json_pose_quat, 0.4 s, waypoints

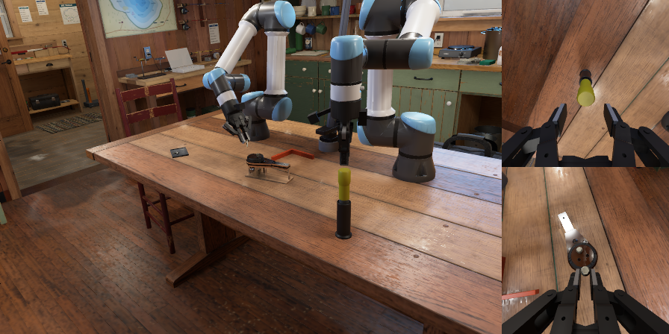R 414 -119 156, 9 58 -81, 97 -22 -5, 13. L 571 450 255, 0 0 -100, -87 -49 0, 56. Camera 1416 995 641, -63 -68 -38, -71 70 -8
{"right": {"position": [0.414, -0.119, 0.156], "rotation": [0.211, -0.749, -0.587, -0.224], "gripper": 0.013}, "left": {"position": [0.571, 0.450, 0.255], "rotation": [0.002, 0.864, -0.503, -0.001], "gripper": 0.056}}

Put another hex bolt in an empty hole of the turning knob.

{"right": {"position": [0.404, -0.089, 0.142], "rotation": [0.239, -0.709, -0.608, -0.265], "gripper": 0.009}}
